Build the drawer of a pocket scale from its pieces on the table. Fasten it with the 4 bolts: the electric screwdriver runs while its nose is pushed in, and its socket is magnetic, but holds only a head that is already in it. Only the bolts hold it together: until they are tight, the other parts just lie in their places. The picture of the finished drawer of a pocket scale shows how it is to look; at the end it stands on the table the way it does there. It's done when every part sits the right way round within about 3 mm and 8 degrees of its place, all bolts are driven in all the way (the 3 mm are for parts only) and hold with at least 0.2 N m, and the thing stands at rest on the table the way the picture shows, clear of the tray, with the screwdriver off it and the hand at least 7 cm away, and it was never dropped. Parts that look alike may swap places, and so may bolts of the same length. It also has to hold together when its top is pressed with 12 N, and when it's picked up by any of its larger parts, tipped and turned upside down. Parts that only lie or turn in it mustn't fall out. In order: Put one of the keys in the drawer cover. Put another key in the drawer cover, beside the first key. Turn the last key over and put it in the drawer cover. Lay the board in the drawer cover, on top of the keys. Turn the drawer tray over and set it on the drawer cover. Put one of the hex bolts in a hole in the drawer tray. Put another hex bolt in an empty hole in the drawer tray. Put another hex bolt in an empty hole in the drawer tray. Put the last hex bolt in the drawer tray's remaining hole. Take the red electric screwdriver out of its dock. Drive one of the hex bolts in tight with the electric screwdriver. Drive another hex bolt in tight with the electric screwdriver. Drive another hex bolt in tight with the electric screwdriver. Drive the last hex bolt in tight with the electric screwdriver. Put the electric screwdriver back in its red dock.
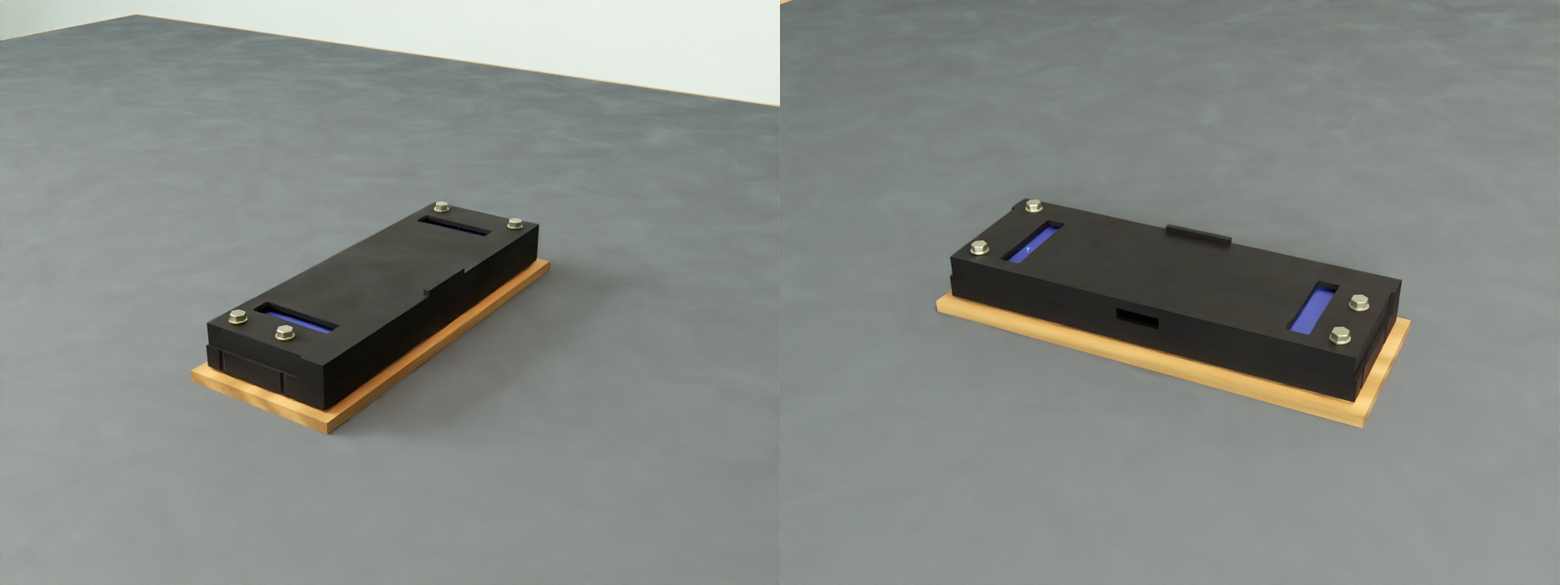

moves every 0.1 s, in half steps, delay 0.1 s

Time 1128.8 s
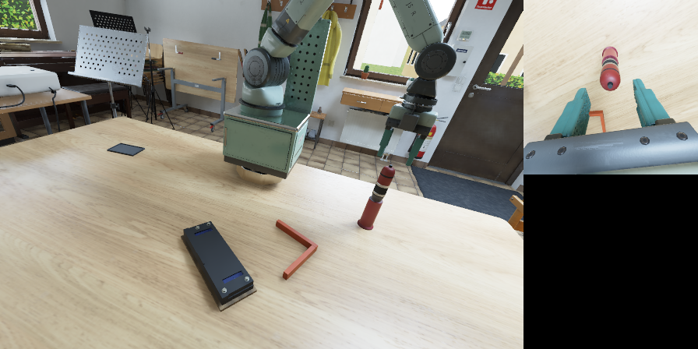C529 R592557390500600499580500440060e545443428

done
